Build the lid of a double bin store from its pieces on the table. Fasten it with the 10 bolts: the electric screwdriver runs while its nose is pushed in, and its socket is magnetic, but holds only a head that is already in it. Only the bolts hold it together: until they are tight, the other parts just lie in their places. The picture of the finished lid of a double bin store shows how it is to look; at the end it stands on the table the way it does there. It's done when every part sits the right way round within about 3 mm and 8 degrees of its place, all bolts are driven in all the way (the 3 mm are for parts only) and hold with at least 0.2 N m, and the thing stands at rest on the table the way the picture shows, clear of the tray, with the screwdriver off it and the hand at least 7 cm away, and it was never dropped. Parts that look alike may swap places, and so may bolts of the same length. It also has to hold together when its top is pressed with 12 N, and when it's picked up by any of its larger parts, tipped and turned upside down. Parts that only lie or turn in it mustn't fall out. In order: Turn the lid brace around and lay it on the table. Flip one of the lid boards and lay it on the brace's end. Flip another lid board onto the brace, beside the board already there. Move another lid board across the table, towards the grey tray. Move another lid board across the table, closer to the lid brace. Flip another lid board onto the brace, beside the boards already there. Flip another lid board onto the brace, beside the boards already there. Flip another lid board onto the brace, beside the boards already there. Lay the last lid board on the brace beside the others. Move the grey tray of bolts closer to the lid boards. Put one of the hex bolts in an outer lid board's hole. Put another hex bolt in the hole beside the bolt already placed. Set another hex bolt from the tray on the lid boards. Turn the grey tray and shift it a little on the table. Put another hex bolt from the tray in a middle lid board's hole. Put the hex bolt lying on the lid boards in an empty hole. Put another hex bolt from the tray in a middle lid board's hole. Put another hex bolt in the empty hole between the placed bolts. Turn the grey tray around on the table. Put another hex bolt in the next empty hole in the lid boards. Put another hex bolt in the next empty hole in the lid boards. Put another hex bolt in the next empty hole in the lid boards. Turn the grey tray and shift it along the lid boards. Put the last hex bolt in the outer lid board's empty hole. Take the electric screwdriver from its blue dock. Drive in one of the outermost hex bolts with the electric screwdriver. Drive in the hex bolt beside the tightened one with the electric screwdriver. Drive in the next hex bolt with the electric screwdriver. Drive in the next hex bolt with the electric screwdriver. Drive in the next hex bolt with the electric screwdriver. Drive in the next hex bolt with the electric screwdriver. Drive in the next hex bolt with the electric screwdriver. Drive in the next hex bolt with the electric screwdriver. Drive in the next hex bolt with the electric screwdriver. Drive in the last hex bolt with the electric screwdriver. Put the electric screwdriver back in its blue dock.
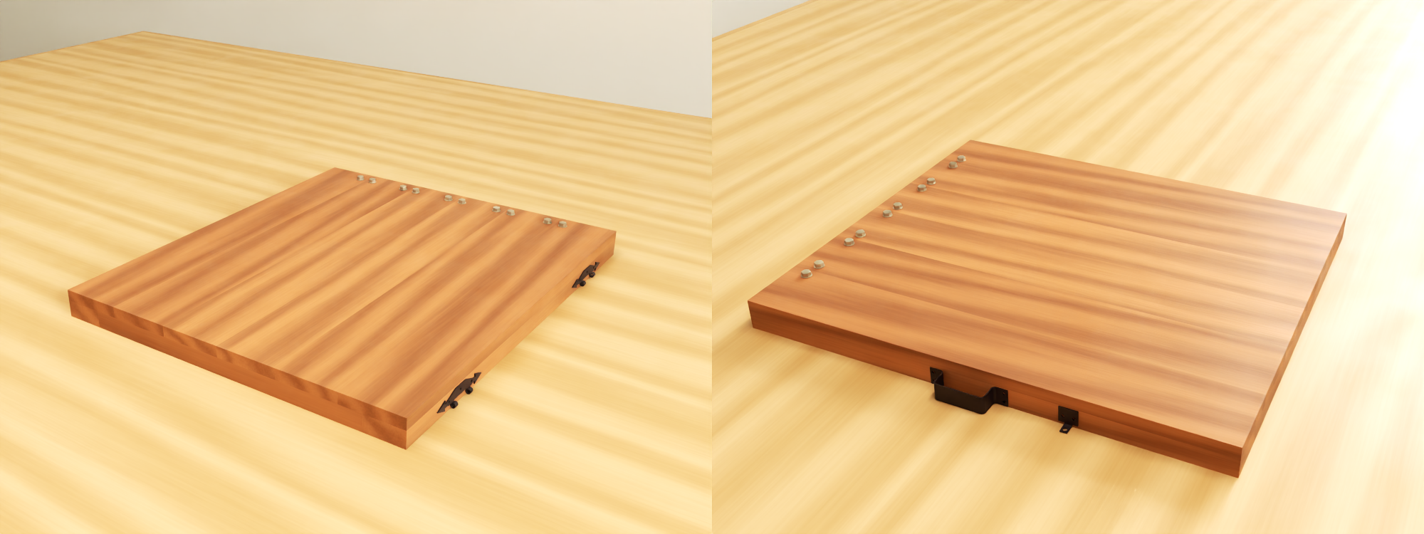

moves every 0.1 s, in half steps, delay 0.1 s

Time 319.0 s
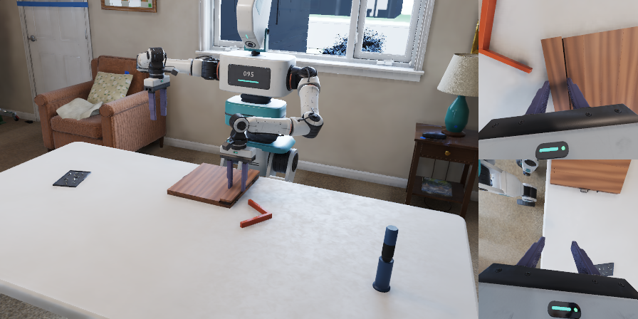C522 R417635705500600500460500408068e391588773 L505682630500600501407500537044e575623656

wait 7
L498500501
L499502503
L499506503
L499508503
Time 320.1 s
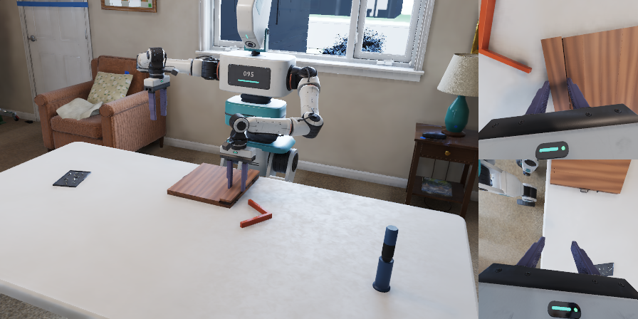C522 R417635705500600499460500408068e391588773 L505683630500600501407500537044e575623656

L499508503
L500506504
hold
L498502501
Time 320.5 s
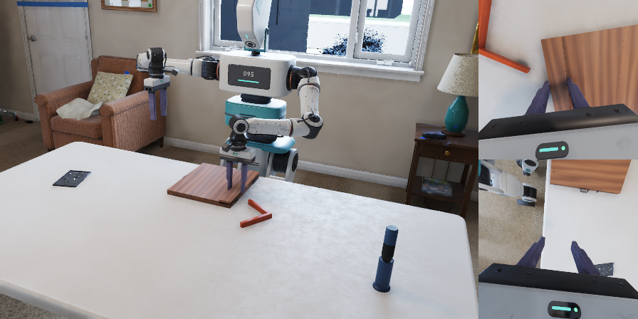C522 R417635705500600500460500408068e391588773 L504684631500600501407500537044e575624656

L496500502
L496500502
hold
hold
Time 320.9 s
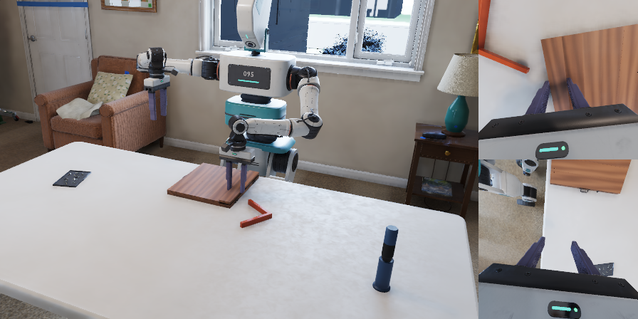C522 R417635705500600500460500408068e391588773 L504685631500600501407500537044e574624656

L498500501500498500514
L498500501500498500509
hold
hold
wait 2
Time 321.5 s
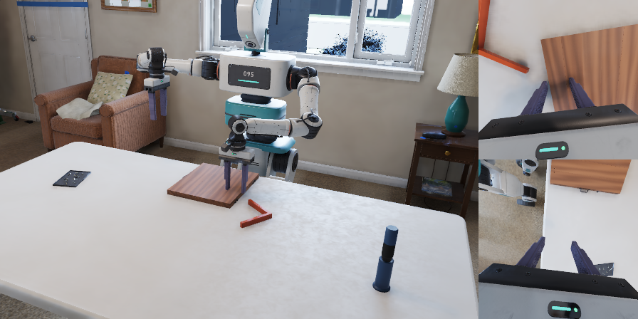C522 R417635705500600499460500408068e391588773 L504685631500600501407500537058e574624656

hold
hold
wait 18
L502496499
L502492499500500500463
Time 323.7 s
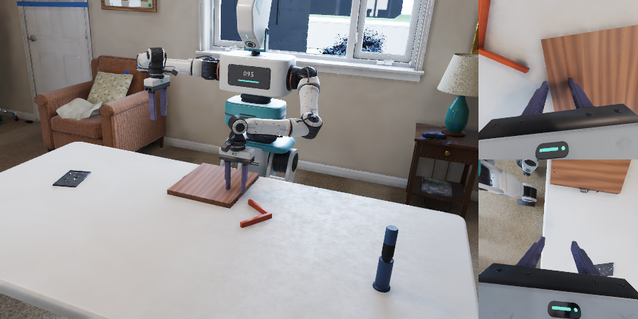C522 R417635705500600499460500408068e391588773 L504684631500600501407500537053e574624656

L502490499
hold
L500496500
hold
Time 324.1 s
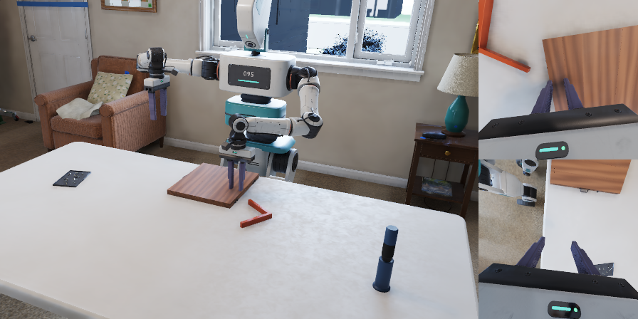C522 R417635705500600499460500408068e391588773 L504683631500600501407500537019e575623656

L500500500
L500502500
L499508498
L499514498
L500512500
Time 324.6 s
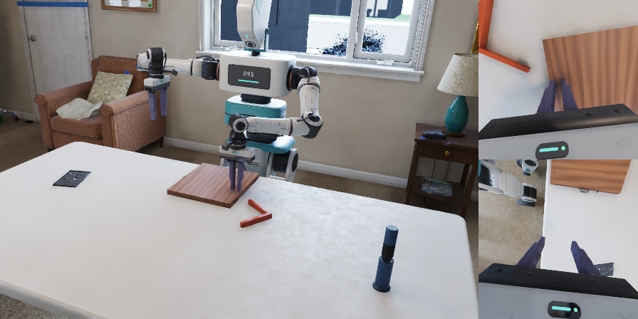C522 R417635705500600499460500408068e391588773 L504683631500600501407500537016e574623656

L501506502
L498502501
hold
L496500500
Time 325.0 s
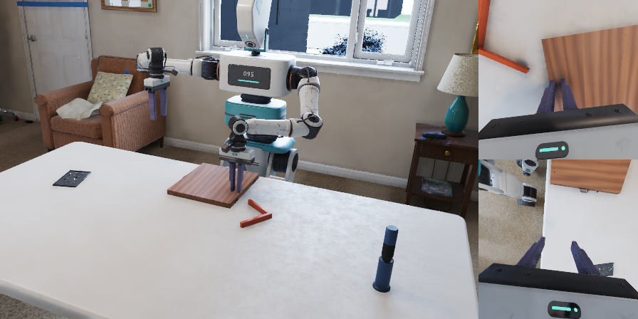C522 R417635705500600499460500408068e391588773 L504685631500600501407500537016e574624656

hold
L500500500
L501498502
L501494502
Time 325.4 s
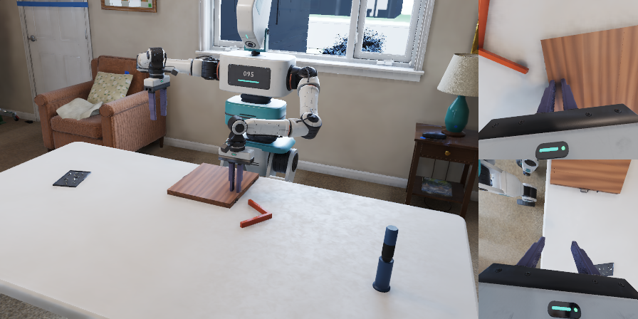C522 R417635705500600499460500408068e391588773 L503685631500600501407500537016e574624656

L502490499
L502486499
L503488501
L503492501
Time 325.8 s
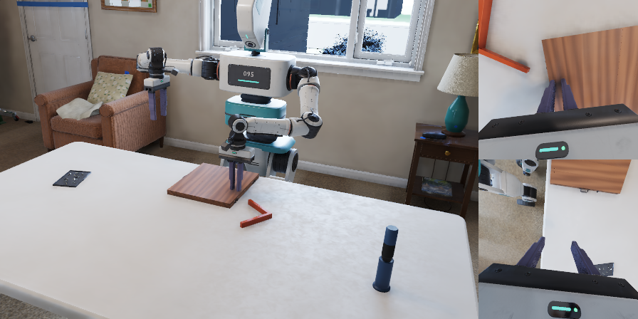C522 R417635705500600500460500408068e391588773 L504683631500600501407500537016e574623656

hold
hold
hold
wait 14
L498496501
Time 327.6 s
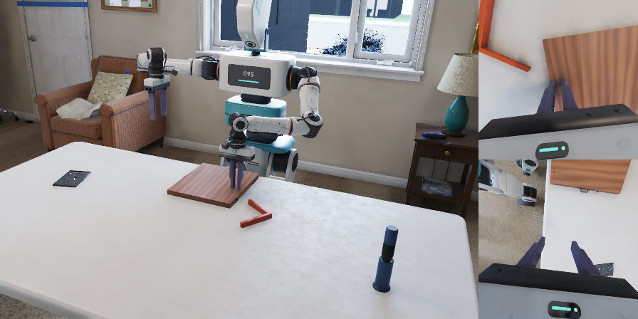C522 R417635705500600499460500408068e391588773 L504682631500600501407500537016e575623656

L498490501
hold
L499500498
L501506497
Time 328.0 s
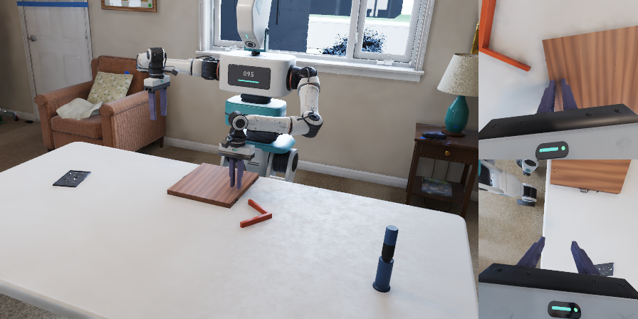C522 R417635705500600499460500408068e391588773 L504681631500600501407500537016e574622656

L502508499
L502508499
L500510500
L500512500
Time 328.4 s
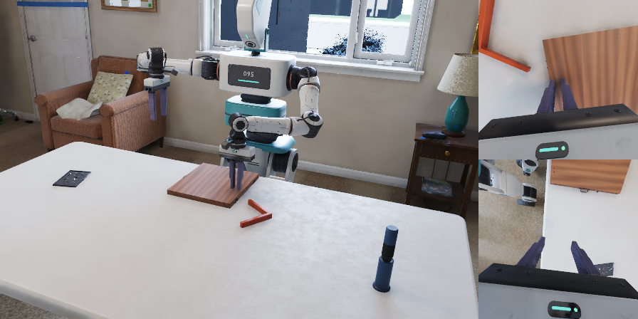C522 R417635705500600499460500408068e391588773 L504682631500600501407500537016e574623656

L500514500
L500512500
L500508500
L498504501
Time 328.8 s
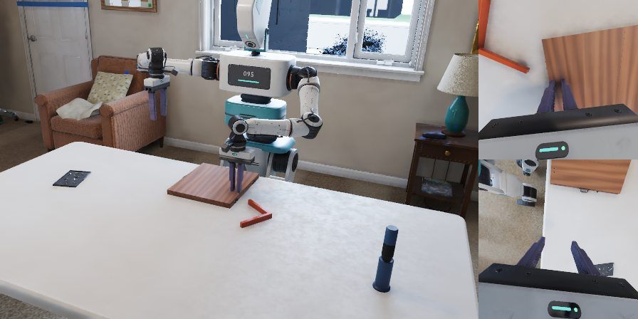C522 R417635705500600499460500408068e391588773 L504685631500600501407500537016e574624656

hold
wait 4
L500496500
L500488500
L500482500
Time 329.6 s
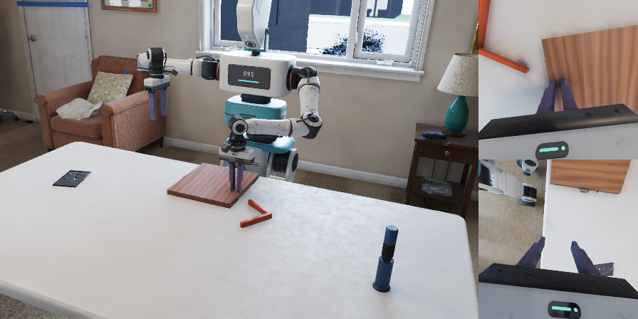C522 R417635705500600500460500408068e391588773 L504685631500600501407500537016e574624656

L500484500
hold
L499496498
hold
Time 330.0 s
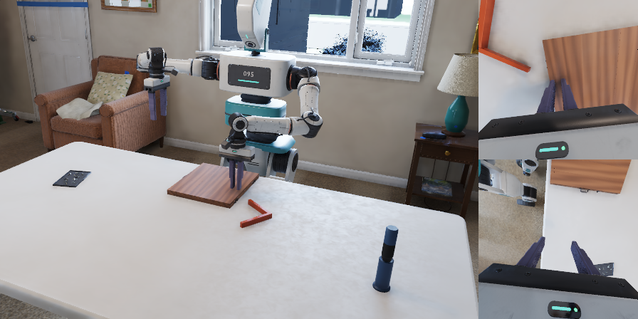C522 R417635705500600499460500408068e391588773 L504682631500600501407500537016e574623656

L500500500
hold
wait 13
L500496500
L500492500
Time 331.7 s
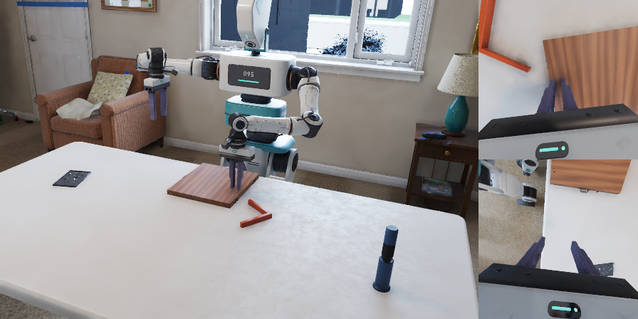C522 R417635705500600499460500408068e391588773 L504682631500600501407500537016e574622656

hold
hold
L502504499
L502508499
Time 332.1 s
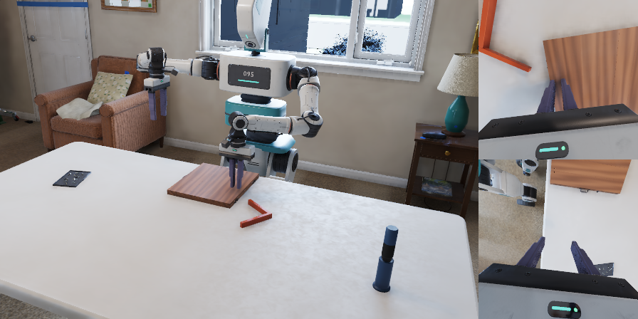C522 R417635705500600499460500408068e391588773 L504681631500600501407500537016e574622655

L502510499
L500510500
L500512500
L499512498
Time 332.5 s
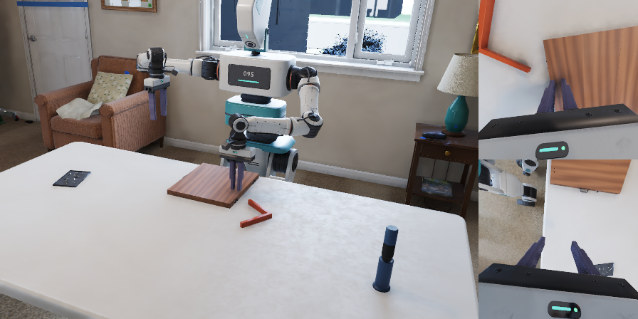C522 R417635705500600499460500408068e391588773 L504683631500600501407500537016e575623656

L499510498
L498508501
L497504503
hold
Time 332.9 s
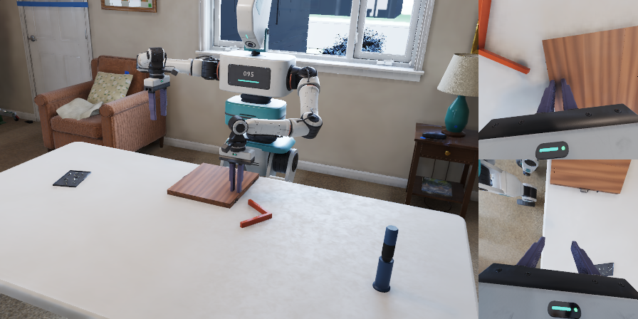C522 R417635705500600499460500408068e391588773 L504685631500600501407500537016e574624656

hold
L500502500
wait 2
L500496500
L501490502
L500484500
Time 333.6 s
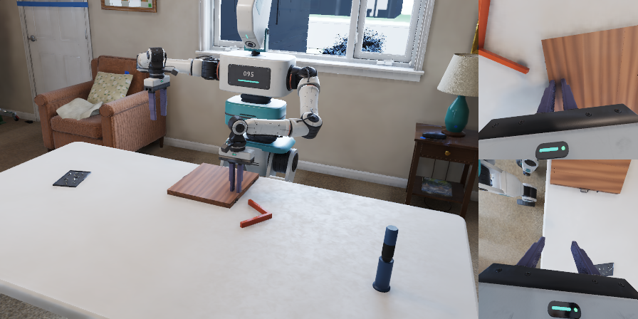C522 R417635705500600499460500408068e391588773 L504685631500600501407500537016e574624656

L500484500
L500488500
hold
hold
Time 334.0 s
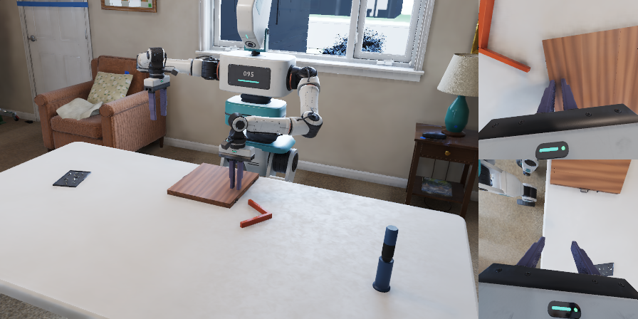C522 R417635705500600500460500408068e391588773 L504682631500600501407500537016e574622656

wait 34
L500498500
L500494500
L500486500
L500480500
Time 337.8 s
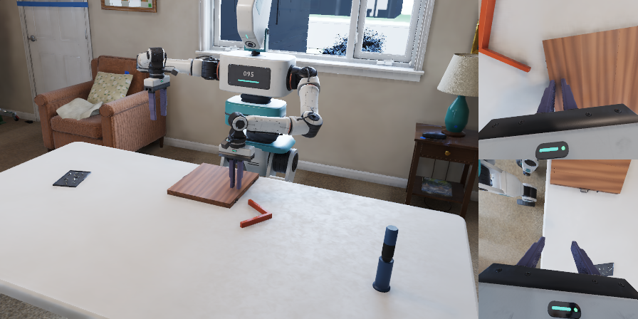C522 R417635705500600499460500408068e391588773 L504681631500600501407500537016e574622655

L500478500
L500480500
L498484501
hold
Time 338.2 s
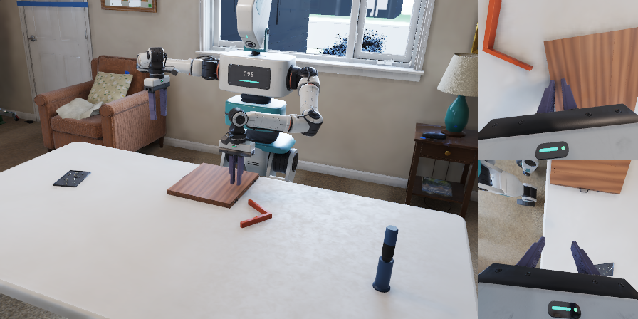C522 R417635705500600499460500408068e391588773 L504677631500600501407500537016e574620655

L500498500
hold
hold
hold
R501500497 L502500499 B500500505
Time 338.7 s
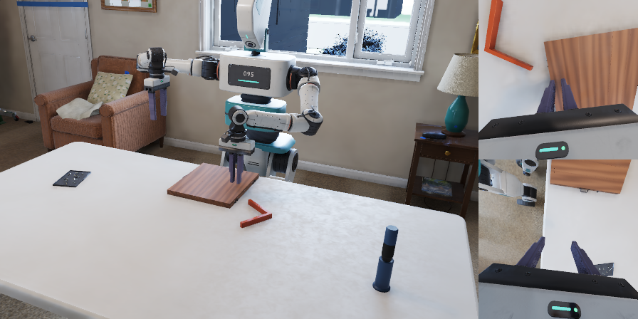C522 R417635705500600499460500408068e391588773 L504676631500600501407500537016e574620655

R505500487500496500500 L514500497500498500500 B500500519
R518500469501492502500 L536500494500492500500 B500500537
R528500455501488502500 L555502494500488500500 B500500550
R528500459500488500500 L556502496501488502500 B500500553
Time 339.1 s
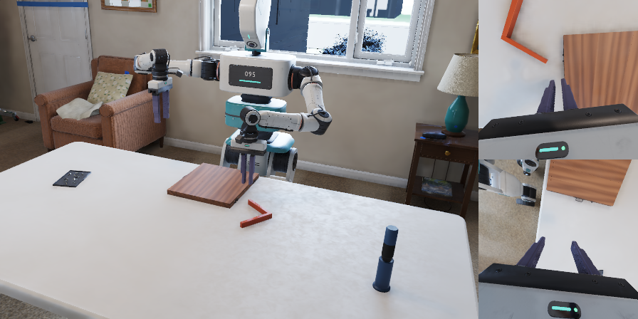C522 R424635692500600500472500404068e391587761 L519675629500600500403500525016e583620658

R518500478 L531500499 B500500546
R499500502500500500500 L496498501500500500500 B500500531
R477500525500508500500 L463500500500508498500 B500500512
R465500538500512500500 L444500497500512498500
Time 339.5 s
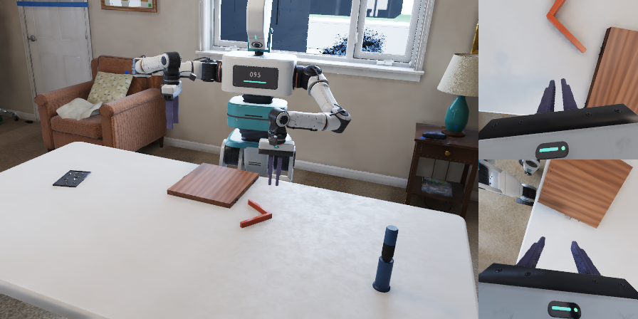C522 R435635678500600500485500401068e393587738 L538676629499600500401499512016e602620667

R466500537500510498500 L447498498500510498500
R482500524500506500500 L469500500500506500500
R494500509 L490500500
R500500500500502500500 L498500498
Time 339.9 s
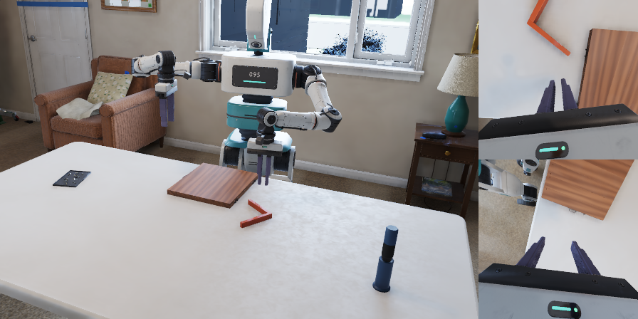C522 R430635684500600500480500402068e391588745 L530676629500600501402500517016e595620666

R500500500
R498500500500500500500
L498500500500502500500
R500500500
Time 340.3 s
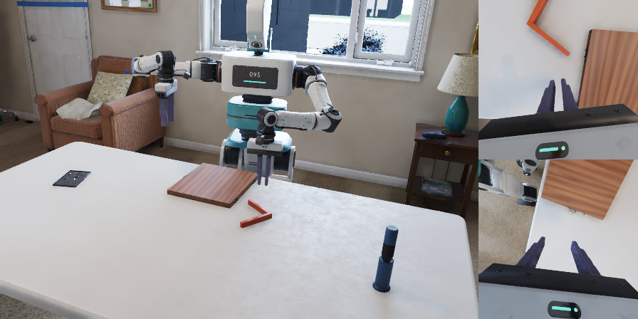C522 R430635684500600500479500402068e391588745 L530676629500600500402500518016e595620666

L500500500500500500500
R500500500
hold
R500500500500500500540
R491504498500504498540
R480510494499510496540
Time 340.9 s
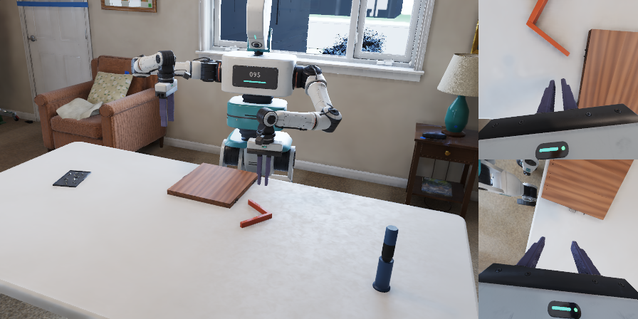C522 R430635684500600500479500402068e391588745 L530676629500600500402500518016e594620666

R453524491498522492540
R426536488496532489526
R417540484493538487500
R419538481491538487500
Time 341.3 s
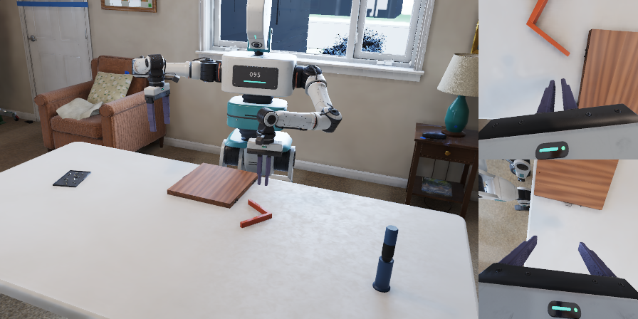C522 R420640682506600498464500407108e390590752 L530676629500600500402500518016e594620666

R419536479491540487500
R416536478489542488500
R418536477489540488500
R421536481488538490500
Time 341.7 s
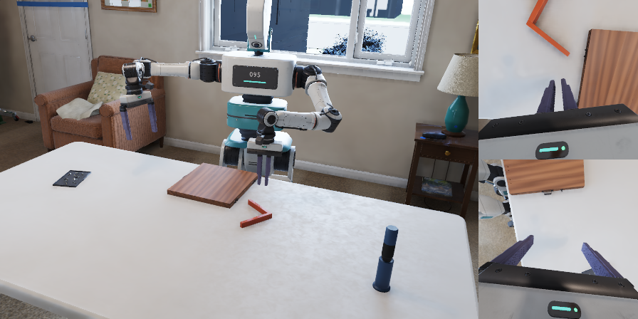C522 R400649677515598487434500425126e389593760 L530676629500600500402500518016e594620666

R419536479488540492500
R414538478486542492500
R412538478486540492500
R415534480487540494500
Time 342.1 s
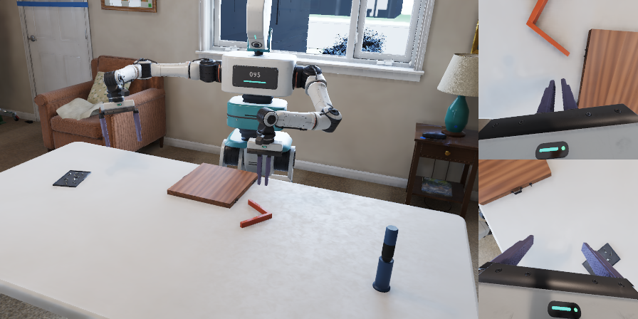C522 R381658673516595474415500448126e389594763 L530676629500600500402500518016e594620666

R415534480485540495500
R408534479483542495500
R406534478483540497500
R408534477484538499500
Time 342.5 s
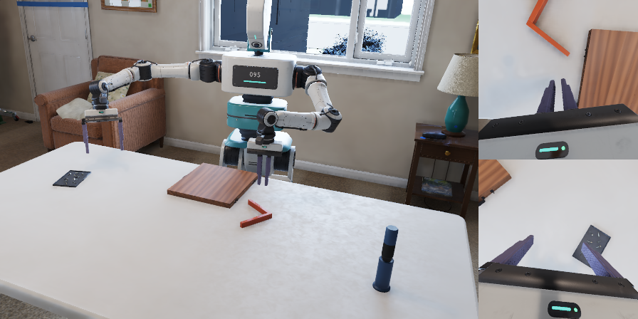C522 R361665669510591459403501477126e389597761 L530676629500600500402500518016e594620666

R412536476484538501500
R416538476484538501500e502512469
R435530480488530500500
R457516486492520502500
